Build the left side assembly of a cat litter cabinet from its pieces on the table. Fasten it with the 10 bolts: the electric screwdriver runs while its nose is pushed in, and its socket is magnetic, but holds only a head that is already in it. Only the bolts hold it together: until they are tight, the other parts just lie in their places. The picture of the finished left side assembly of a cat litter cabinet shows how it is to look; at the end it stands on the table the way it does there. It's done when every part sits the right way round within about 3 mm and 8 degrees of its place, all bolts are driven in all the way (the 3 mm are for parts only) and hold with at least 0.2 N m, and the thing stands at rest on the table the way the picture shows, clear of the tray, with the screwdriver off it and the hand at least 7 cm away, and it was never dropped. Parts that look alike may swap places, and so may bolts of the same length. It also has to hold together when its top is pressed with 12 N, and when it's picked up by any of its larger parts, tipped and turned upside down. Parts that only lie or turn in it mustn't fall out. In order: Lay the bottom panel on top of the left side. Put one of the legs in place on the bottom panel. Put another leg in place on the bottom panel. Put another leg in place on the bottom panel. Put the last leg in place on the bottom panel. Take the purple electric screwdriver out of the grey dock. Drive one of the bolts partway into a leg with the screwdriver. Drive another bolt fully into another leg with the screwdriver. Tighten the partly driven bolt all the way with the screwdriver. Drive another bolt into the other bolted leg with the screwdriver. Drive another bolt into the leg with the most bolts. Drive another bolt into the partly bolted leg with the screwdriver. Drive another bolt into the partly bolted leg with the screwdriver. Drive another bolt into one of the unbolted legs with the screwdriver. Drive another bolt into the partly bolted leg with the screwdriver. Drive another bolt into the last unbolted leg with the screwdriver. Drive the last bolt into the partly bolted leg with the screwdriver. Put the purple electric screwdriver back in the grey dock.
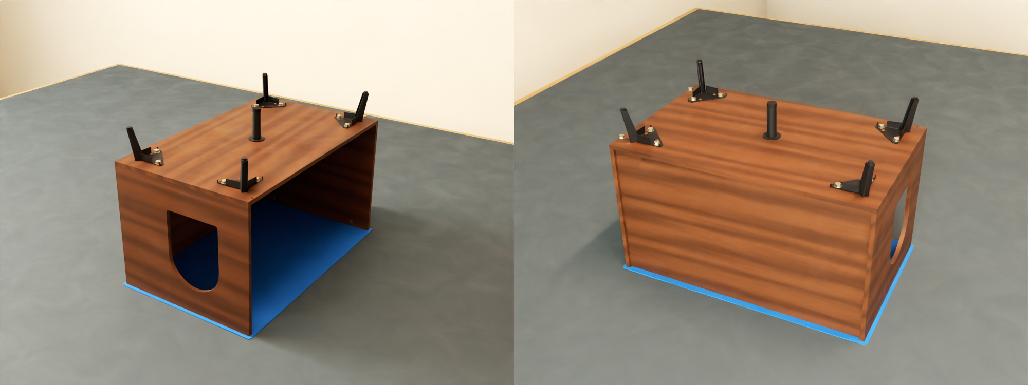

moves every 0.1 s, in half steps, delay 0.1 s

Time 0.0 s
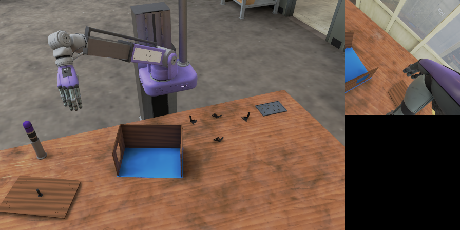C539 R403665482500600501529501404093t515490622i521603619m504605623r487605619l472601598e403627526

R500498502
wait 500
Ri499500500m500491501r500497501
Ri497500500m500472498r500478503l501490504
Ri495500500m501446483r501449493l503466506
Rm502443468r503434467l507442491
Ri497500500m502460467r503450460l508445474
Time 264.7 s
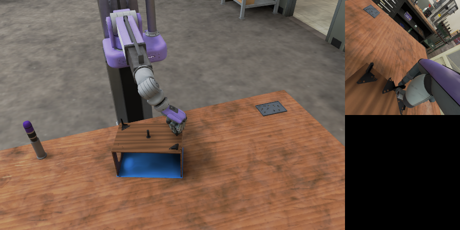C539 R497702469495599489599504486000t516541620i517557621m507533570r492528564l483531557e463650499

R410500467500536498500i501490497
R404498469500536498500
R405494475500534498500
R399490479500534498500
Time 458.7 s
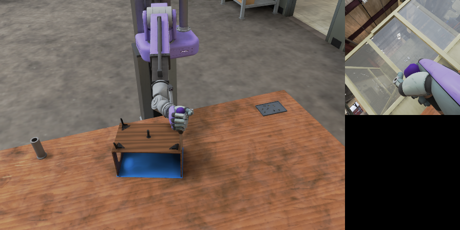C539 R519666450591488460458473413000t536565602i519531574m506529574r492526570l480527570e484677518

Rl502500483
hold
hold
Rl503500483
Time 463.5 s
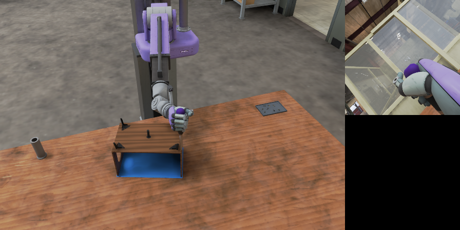C539 R518667450591488460458473413000t536565602i519531574m506529574r492526569l480527570e484678518

R502496500502500498500t498506496
R500496500
R500496500r500503484
R498498502500502498500m499499499
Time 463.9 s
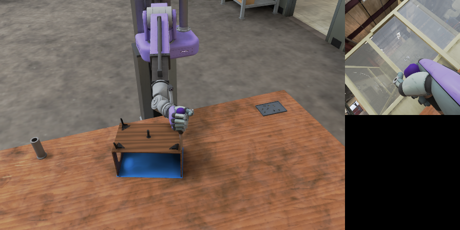C539 R519666449591489460458473413000t536565602i519531574m506529574r492526569l480527570e484677517

hold
hold
Rm500500499
hold
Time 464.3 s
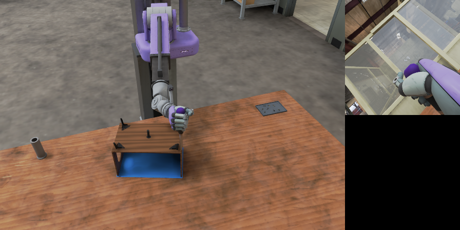C539 R519666449591489459458473413000t536565602i519531574m505528574r492526570l480527570e484677518

hold
hold
hold
hold
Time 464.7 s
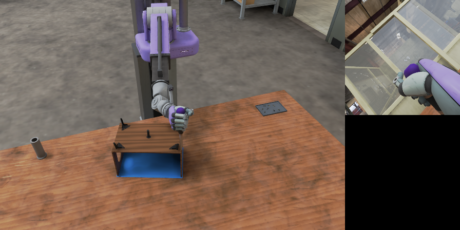C539 R519666449591489459458473413000t536565602i519531574m505528574r492526570l480527570e484677518

hold
R500498502
R504498506498500502500m501501499
R511500509496500506500r499503484
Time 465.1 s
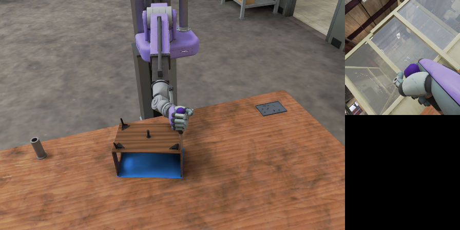C539 R519666450591489459458472414000t536565602i519531574m505529574r492526570l480527570e484677518

R521502519491500513500
R530506528485500517500
R534508534481500521500
R538512534479500523500
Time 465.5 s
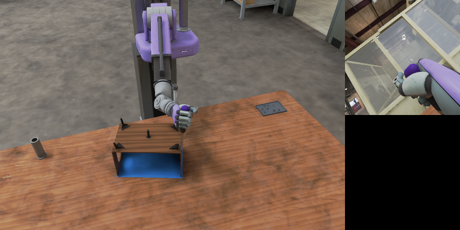C539 R525668455592496460462459417000t536565602i519531573m506529574r491526570l480527570e487678521

R538514534479500523500
R538518536479500523500r500503484
R534520536479498521500m499500499
R530520532481498519500
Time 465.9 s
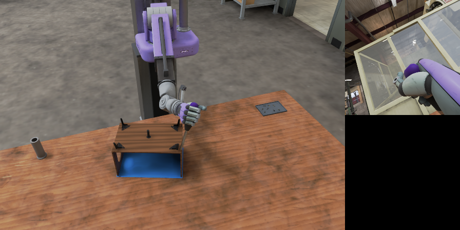C539 R532672462591506460471441425000t536565602i519531574m506529574r492526569l480527570e491681525

R523516525487500515500
R517510517493500510500
R509502510496500504500m500499498
R500492504498500502500
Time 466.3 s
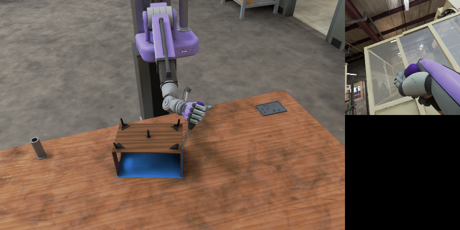C539 R537675465591511459476433430000t536565602i519531574m505529574r492526569l480527570e493683527

R498486502
R496484502
R498486500
hold
